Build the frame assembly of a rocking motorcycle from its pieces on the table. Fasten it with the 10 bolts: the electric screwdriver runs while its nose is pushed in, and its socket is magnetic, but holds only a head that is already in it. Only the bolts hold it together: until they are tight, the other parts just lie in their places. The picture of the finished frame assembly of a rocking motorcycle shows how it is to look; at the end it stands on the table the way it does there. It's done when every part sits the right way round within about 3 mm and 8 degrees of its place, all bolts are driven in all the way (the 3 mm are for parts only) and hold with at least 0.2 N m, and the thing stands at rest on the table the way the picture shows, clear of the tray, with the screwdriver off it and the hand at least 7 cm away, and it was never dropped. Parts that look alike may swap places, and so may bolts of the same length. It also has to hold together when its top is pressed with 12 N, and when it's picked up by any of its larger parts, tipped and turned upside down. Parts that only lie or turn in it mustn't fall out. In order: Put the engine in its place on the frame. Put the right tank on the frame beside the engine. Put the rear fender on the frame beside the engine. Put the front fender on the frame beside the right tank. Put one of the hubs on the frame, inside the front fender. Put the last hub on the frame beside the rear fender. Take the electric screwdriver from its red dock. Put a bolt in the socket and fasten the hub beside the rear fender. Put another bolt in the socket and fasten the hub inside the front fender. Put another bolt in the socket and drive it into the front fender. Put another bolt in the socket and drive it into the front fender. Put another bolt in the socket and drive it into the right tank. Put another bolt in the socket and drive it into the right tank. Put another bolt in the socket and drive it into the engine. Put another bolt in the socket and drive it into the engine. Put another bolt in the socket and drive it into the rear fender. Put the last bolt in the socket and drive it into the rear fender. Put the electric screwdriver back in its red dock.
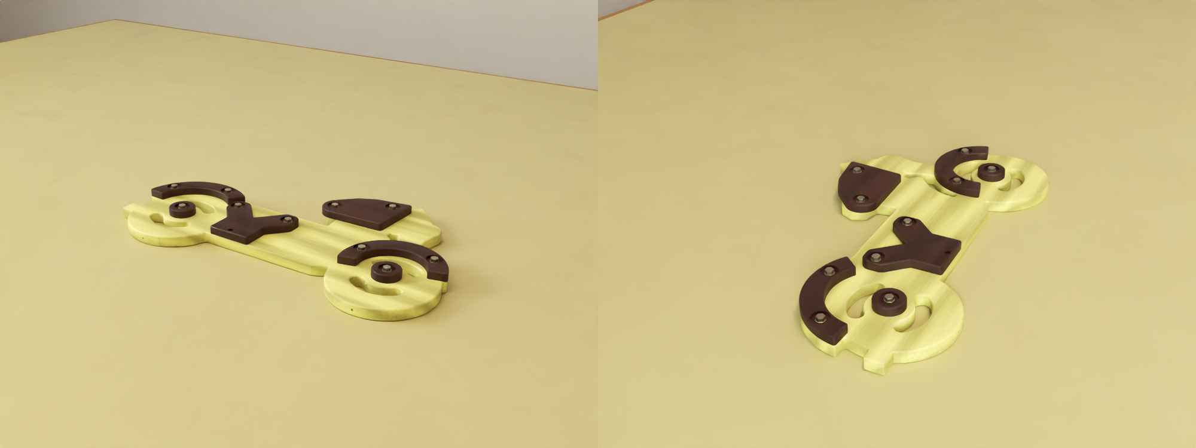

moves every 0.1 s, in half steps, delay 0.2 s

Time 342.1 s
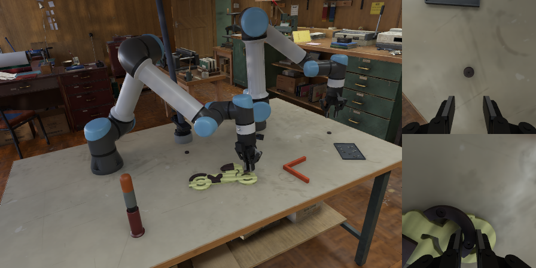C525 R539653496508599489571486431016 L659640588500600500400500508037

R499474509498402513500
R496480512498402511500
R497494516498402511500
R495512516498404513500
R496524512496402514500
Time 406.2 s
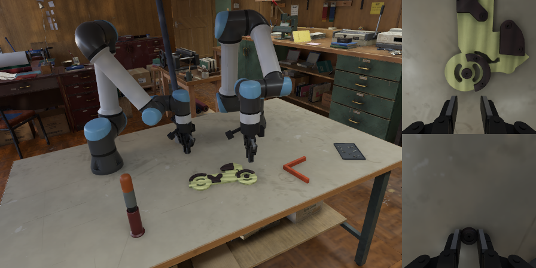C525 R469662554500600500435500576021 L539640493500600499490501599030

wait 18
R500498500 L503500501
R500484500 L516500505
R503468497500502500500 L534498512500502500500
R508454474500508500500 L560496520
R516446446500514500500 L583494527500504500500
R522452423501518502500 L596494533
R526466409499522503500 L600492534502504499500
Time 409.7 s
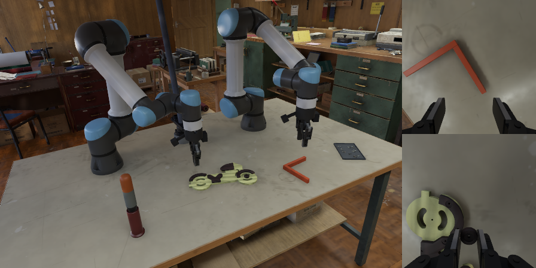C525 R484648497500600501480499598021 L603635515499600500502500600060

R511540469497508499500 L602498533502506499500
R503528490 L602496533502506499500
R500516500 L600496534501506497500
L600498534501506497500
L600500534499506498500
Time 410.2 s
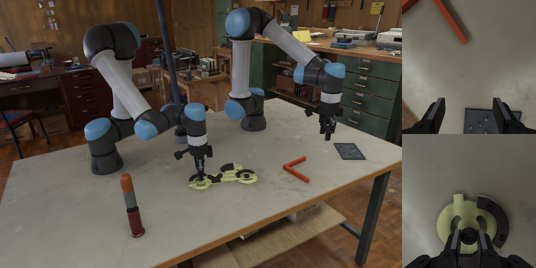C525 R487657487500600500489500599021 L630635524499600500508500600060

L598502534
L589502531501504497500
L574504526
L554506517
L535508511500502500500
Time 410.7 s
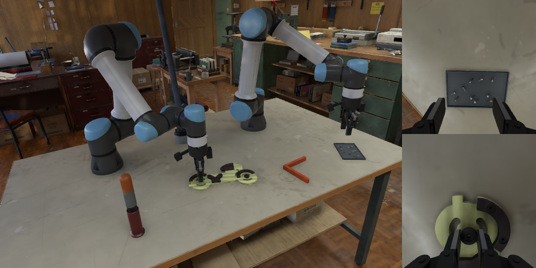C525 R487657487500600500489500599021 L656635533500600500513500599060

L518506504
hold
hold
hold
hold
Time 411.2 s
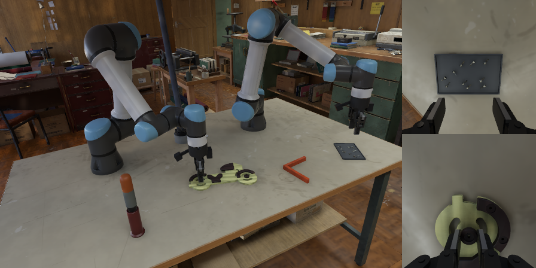C525 R487657487500600500489500599021 L662636535499600500514500599060

hold
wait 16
R500502500
R500504500
R499506498
R501508497
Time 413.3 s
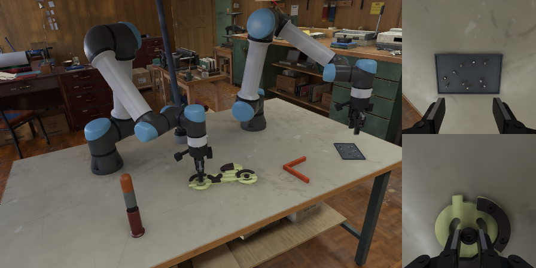C525 R487657487500600500489500599021 L662636535500600500514500599060

R502508499
R500508500
hold
hold
hold
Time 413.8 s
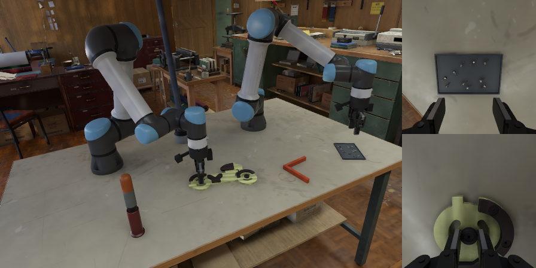C525 R487659487500600500489500599021 L662636535500600500514500599060

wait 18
R500500500500500500515
R500500500500500500509
hold
hold
hold
hold
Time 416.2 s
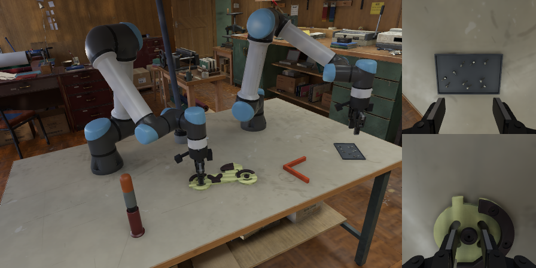C525 R487659487500600500489500599030 L662636535500600500514500599060

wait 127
L500500500500500500460
R500488500 L498506494501494497460
R498470501500502500500 L498518488501486496460
R490444489500508500500 L495536480501472491490
R478422474500518500500 L495552474501456485500
R466414457500528500500 L495558474501450483500
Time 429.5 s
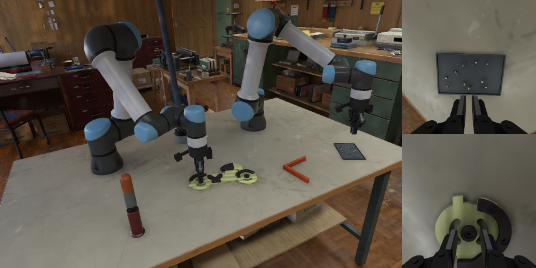C525 R487655487500600500490500600030 L662639533502600501506499600009

R454420446501532502532 L496556482501456483500
R447428438503536501500 L497544491500468487500
R446432434501538502500 L499530496499480492500
R445438432501540502500 L502516499501490496500
R445438430501542502500
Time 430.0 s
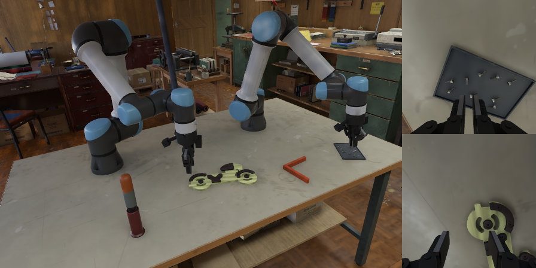C525 R477636475501600500515500599064 L661652528513599504471500596009

R443440431501542502500
R442438429499544503500
R444440428499544503500
R444440428501544502500 L499500498
R442440429501542502500
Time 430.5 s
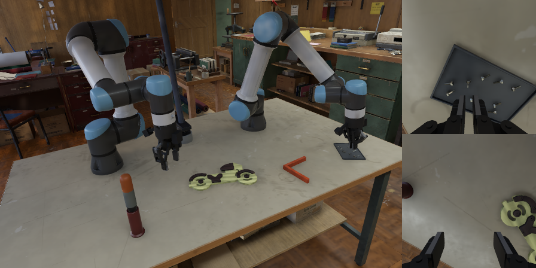C525 R460617455501600500554500584062 L661654528515599505467500594009

R441440427500540500500
R441442427500538500500
R441444427501536502500
R443450433501530502500
R450462441501522502500
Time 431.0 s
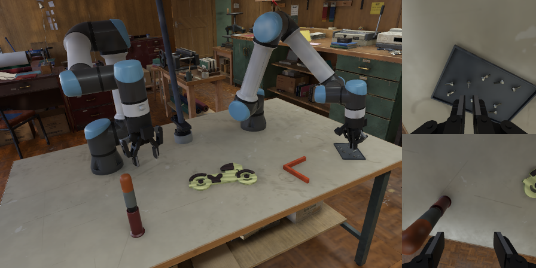C525 R445601436502600500581499558062 L661654528515599505467500594009

R461480454499516503500
R475498470499510503500
R489504485500506500500
hold
R500500500
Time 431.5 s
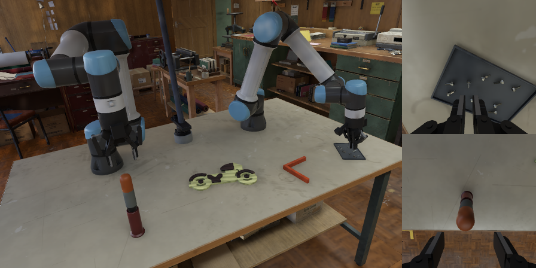C525 R435595424501600500590499544062 L661654528515599505467500594009

hold
hold
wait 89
L500502500500502500500
L500508500500504500500
L500512500500506500500
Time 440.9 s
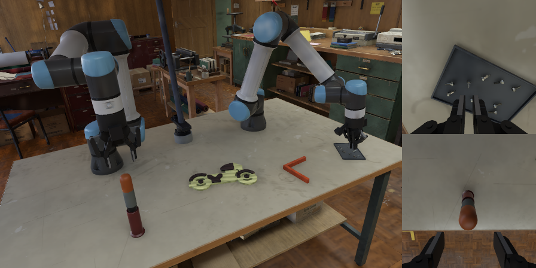C525 R434595424501600500590499543062 L661654528515599505467500595009

L500512500500508500500
L501510497500508500500
L501512497500506500500
L500512500
L500510500
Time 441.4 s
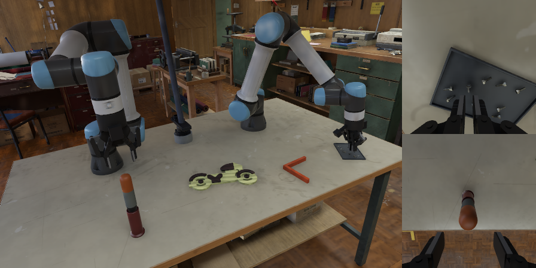C525 R434595424501600500590499543062 L661657528515599505473500596009

L500510500
L500512500
L500510500
L500506500
L500504500
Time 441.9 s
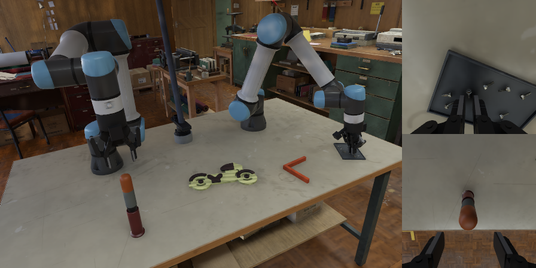C525 R434595424501600500590499543062 L661660528515599504474500596009

L500504500
L500504500
L500506500
L500508500
L500500500
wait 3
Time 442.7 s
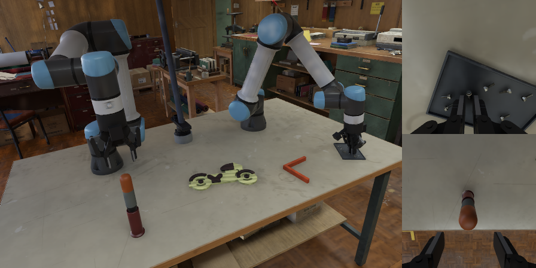C525 R434595424501600500590499543062 L661660528515599504474500596009

hold
hold
hold
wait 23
R500502500 L500500500500500500495
R500514500 L500500500500502500495
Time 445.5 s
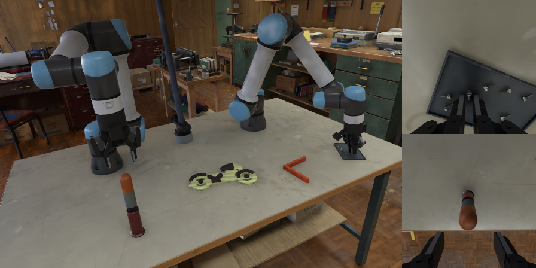C525 R434595424501600500590499543062 L661660528515599504474500596009

R499532498500500500492 L500500500500502500494
R497556499501500502500 L500500500500500500500
R497574499499500503500
R500576500
R501568502
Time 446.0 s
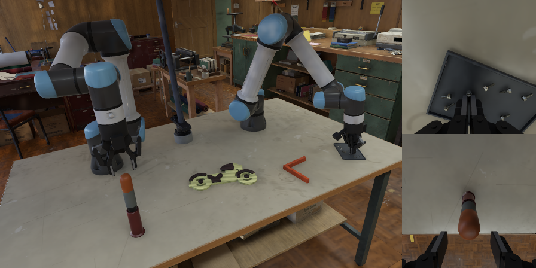C525 R434606423500600500590500543054 L661660528515599504474500597002

R500546500
R500530500
R502518499
R500514500
R500508500
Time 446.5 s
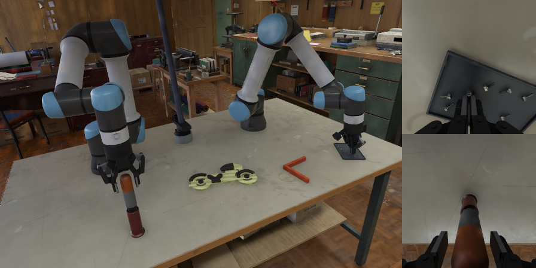C525 R434618423500600500590500543054 L661660528515599504474500597002

R500504500
hold
R500500500500500500460
R500500500500500500460
R500500500500500500460
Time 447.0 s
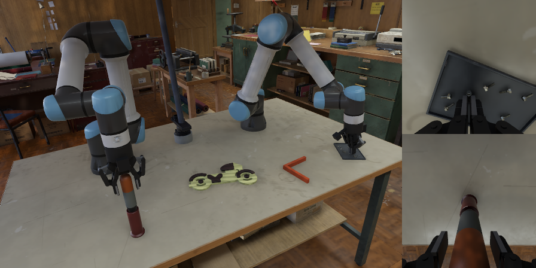C525 R434619423500600500590500543040 L661660528515599504474500597002

hold
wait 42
R500494500
R500478500
R500452500
R500420500
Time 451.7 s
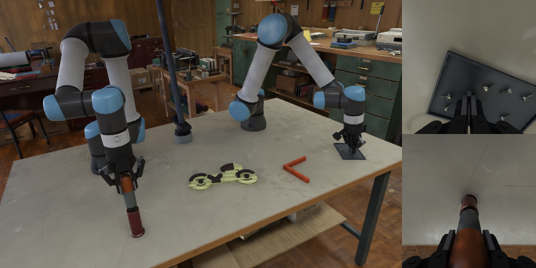C525 R434618423500600500590500543035 L661660528515599504474500597002

R500400500
R499392498
R509404508
R532424527502496499500
R556450546500494500500
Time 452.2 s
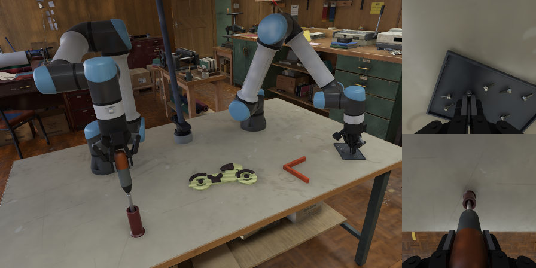C525 R434594424500600500590500543035 L661660528515599504474500597002

R571478558500494500500
R577496565500492500500
R581504570500490500500
R579506570500490500500
R579508570501490497500
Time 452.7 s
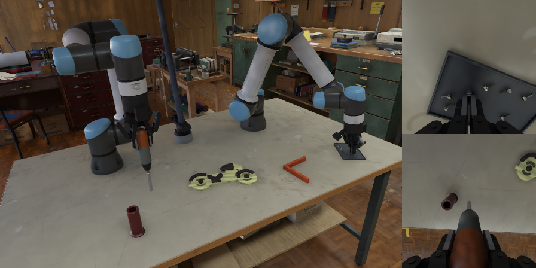C525 R453588440499600499587501549035 L661660528515599504474500597002

R579510570501490497500
R581512570501490497500
R581514570499488498500
R580514568499490498500
R580514568502490499500
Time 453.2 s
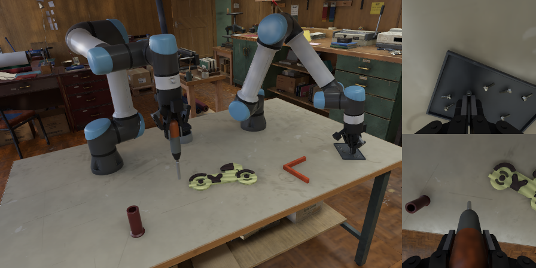C525 R472591457500600499582501557035 L661660528515599504474500597002

R579516566502490499500
R576514563499492498500
R565512556499494498500
R551508546501496497500
R536504532501496497500
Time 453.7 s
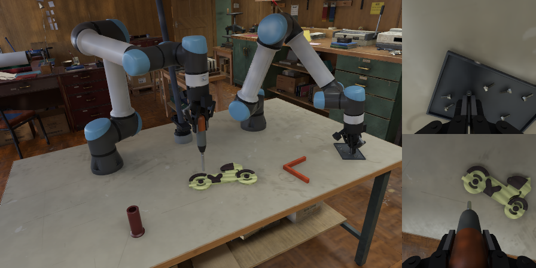C525 R495596476499600499577501564035 L661660528515599504474500597002

R524502519
hold
R503498501
hold
hold
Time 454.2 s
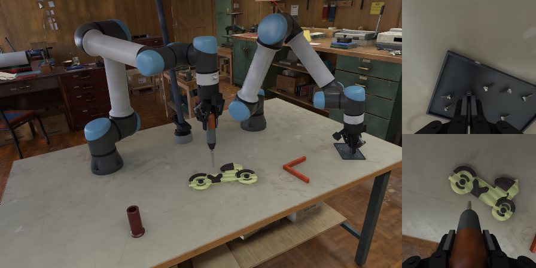C525 R501597481500600499576500565035 L661660528515599504474500597002

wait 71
L500490500
L500472500499500503500
L485452494500502506500
L461436486502506512500
L437438477501508516500
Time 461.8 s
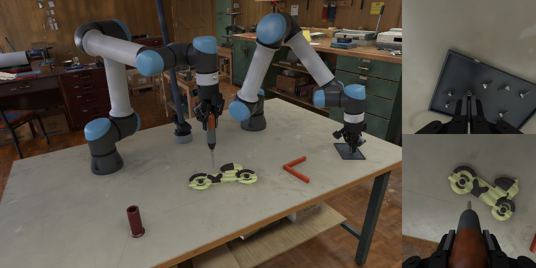C525 R500597480500600499576500565035 L661658528515599504474500597002

L418456469501508521500
L406476464502508525500
L401488464502510525500
L399496465503510527500
L399500463503510527500
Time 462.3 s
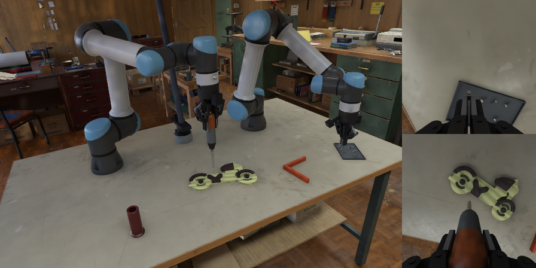C525 R501597480500600499576500565035 L641645520498600505482495598002

L398504461501510529500
L399506463502512531500
L400506462502512531500
L399504463502512531500
L399504463501512534500
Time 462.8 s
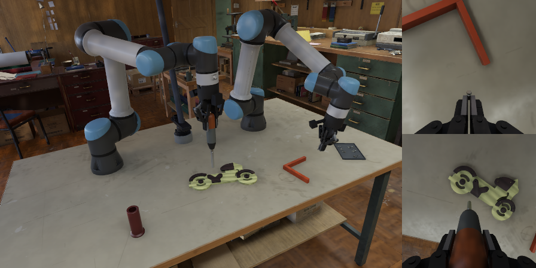C525 R500597480500600499576500565035 L614645511475596509494490599002

L399504463501512534500
L396506461503512533500
L399502463502512531500
L399502463503512533500
L398504461501512534500
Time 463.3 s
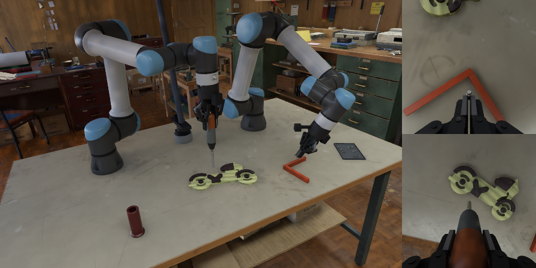C525 R500597480500600499576500565035 L587646501451586515509487599002

L400506462500512532500
L399504463502510531500
L397504463502510531500
L397504463502512531500
L401504464501510529500
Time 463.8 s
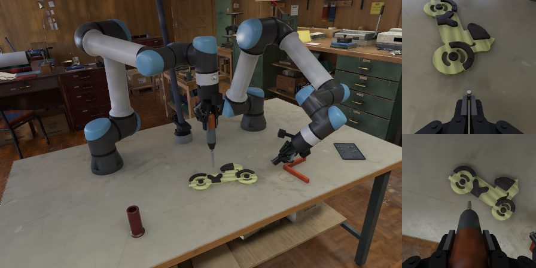C525 R500597480500600499576500565035 L559646491432569523523490597002

L399504463503510528500
L399504465503510527500
L395504466503510527500
L397504470502508525500
L395504477501508523500
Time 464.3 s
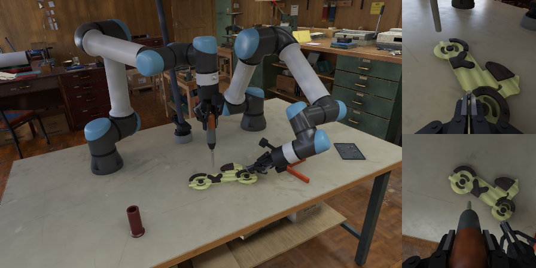C525 R500597480500600499576500565035 L532647482420550533535495594002

L403504487501506521500
L415502499501504516500
L439502508501502510500
L463502508
L483502506
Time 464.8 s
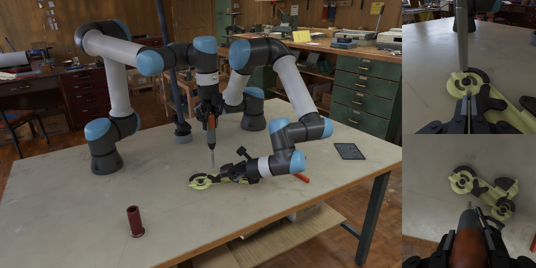C525 R501597480500600499576500565035 L507648478415536539541500591002

hold
hold
hold
hold
hold
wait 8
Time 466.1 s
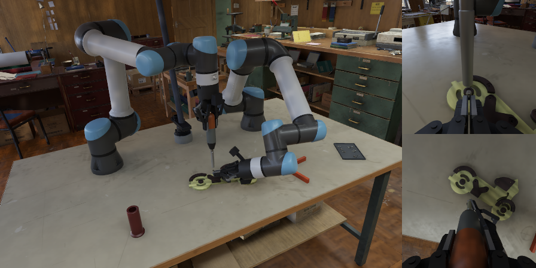C525 R500597480500600499576500565035 L504648479415535539541500591002

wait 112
R500500500
R500504500
R500508500
R499512503
R499512503
R500506500 L500498500
R500502500500492500500
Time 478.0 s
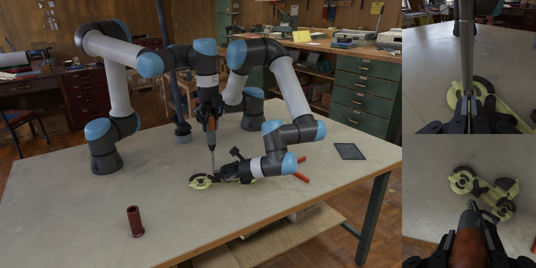C525 R500599481500600499576500565035 L504648479415535539541500591002

R500502500500472500500
R500502500500456500500
R500500500500452500500
R500500500500450500500
R498500501500450500500
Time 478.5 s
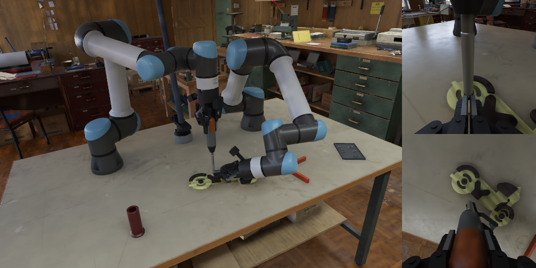C525 R500600481501600499563500578035 L504648479415535539541500591002

R498500501500450500500
R500500500500450500500
R500500500500450500500
R500498500498450501500
R500498500498450501500
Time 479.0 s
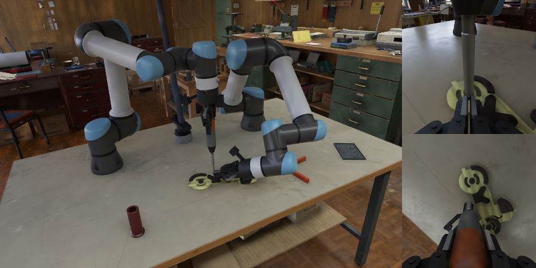C525 R500601481501600500520500598035 L504648479415535539541500591002

R500498500500450500500
R499498498500452500500
R500498500500452500500
R500498500498462501500
R500500500498490501500
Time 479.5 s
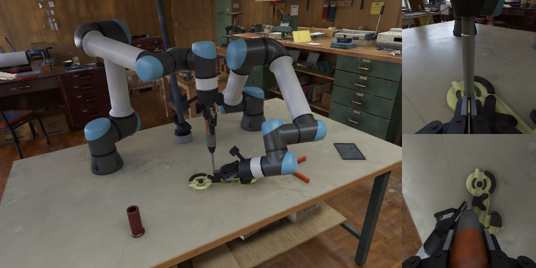C525 R500601481501600500469501595035 L504648479415535539541500591001

R500500500498510501500
R500500500
R500500500
R499500498
hold
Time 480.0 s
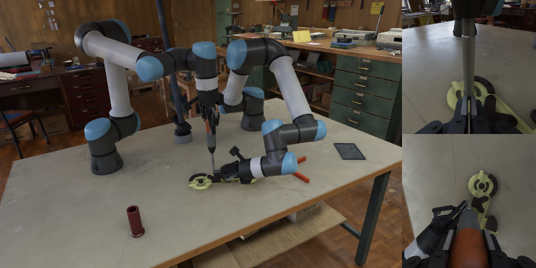C525 R500601481501600499463501593035 L504648479415535539541500591002

hold
hold
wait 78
L500500500500500500514
L500500500500500500504
hold
